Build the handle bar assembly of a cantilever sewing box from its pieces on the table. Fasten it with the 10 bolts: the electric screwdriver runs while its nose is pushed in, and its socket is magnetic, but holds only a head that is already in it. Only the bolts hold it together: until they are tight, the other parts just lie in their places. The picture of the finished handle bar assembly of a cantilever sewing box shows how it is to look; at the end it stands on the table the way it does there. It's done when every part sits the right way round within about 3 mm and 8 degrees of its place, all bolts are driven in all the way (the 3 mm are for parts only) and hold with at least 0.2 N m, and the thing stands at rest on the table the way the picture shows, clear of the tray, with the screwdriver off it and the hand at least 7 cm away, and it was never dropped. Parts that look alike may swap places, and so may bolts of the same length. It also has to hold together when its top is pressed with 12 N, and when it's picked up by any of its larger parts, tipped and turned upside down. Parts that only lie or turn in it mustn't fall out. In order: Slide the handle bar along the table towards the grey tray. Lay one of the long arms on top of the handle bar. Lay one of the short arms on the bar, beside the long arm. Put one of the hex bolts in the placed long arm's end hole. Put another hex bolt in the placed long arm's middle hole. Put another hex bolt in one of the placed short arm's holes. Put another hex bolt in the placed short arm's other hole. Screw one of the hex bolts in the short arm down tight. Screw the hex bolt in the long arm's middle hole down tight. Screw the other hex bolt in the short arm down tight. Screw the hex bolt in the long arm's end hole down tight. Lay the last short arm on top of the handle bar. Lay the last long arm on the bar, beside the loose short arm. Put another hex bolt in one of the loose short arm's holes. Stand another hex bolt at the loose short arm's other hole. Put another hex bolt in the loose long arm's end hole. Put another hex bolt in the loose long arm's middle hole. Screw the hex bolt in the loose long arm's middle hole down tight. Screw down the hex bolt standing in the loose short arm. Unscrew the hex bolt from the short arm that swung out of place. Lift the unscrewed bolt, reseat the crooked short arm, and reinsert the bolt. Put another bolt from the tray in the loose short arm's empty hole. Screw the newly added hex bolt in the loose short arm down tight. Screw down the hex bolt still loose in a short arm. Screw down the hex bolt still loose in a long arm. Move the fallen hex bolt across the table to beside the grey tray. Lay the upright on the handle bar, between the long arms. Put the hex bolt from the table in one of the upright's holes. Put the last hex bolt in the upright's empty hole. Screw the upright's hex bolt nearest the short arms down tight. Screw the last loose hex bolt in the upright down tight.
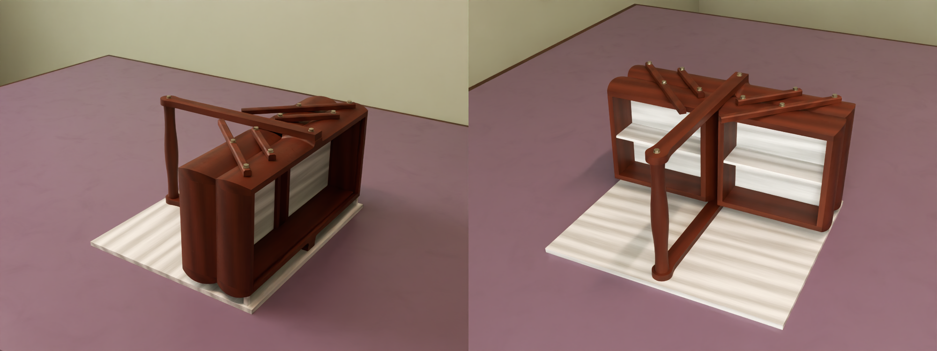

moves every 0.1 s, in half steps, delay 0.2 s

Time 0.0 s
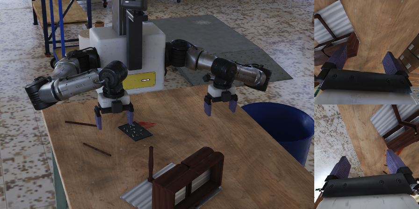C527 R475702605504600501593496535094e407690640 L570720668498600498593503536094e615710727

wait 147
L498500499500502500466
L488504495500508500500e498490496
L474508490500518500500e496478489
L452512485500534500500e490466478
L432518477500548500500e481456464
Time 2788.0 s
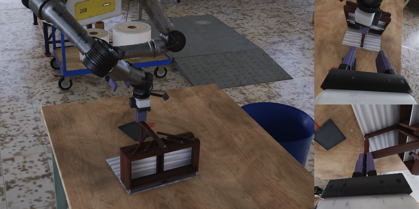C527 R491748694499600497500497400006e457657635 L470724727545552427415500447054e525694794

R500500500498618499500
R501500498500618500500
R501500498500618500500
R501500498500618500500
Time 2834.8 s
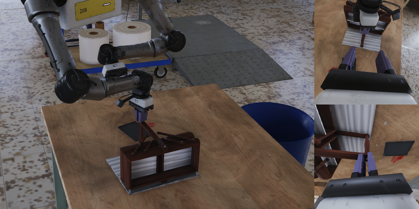C527 R491748697498600502411497545009e436680639 L470724727546551427415500447054e525693794

R499500502502384501500
R502498501500384500500
R502498501500384500500
R501500498500382500500
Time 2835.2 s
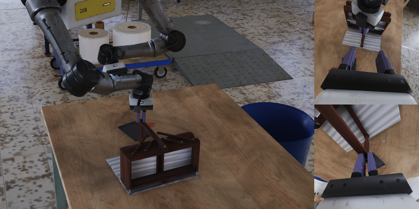C527 R490748696497600499409497460009e444671636 L470724726546551427415500447054e525693794

R501500498500382500500e545450497
R501500498500384500500
R502498501500384500500
R500498500500382500500
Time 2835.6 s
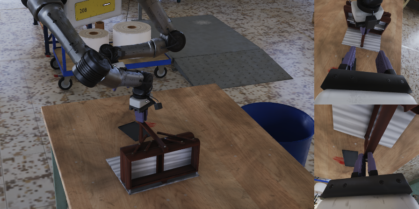C527 R491748694499600497473496404009e454660635 L470724727546551427415500447054e525693794

R500500500500382500500
R498502499500384500490
R500502500500384500500
R500500500500390500500
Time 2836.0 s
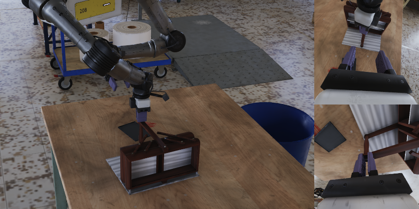C527 R492748693502600497548496412009e462651637 L470724726546551427415500447054e525693794

R500500500499432502500
R501500498499476502500
hold
hold
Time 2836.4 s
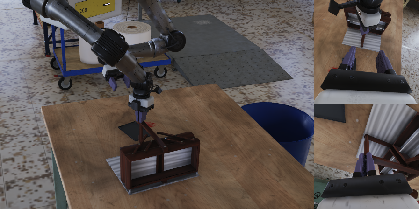C527 R493748694503600498586496449005e467645640 L470724727546551427415500447054e525693794

hold
hold
hold
hold
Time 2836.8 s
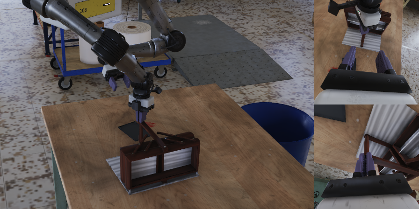C527 R493748694503600498586497448005e467645640 L470724727545551427415500447054e525693794

hold
hold
hold
R501500498500526500500
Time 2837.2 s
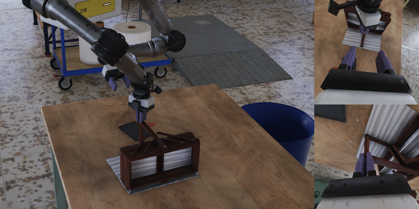C527 R493748694503600498585497448005e467645640 L470724727545551427415500447054e525693794

R501502498500572500500
R501502498498606499500
R501502498498616499500
R501502498500616500500
